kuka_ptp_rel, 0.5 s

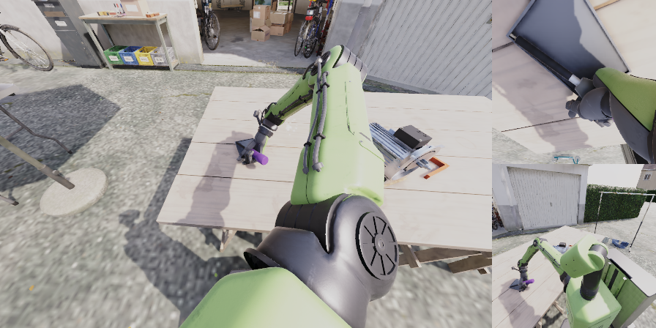R joints -57 116 80 62 -119, 423 -373 41, 24 96 -16, -24 -10 -96, 0, tips 27 62 119, 17 51 121, 6 38 71, -10 35 66. Torso joints 548. Base. Head -48 50. Camera 101 -57 539, 43 -48 -76, -74 -67 0

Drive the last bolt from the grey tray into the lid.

PTP_REL {A1 0.13, A2 -0.41, A3 0.07, A4 0.10, A5 -0.05}
SET_base({forward 0.2, left 0.0, turn_left 0.05})
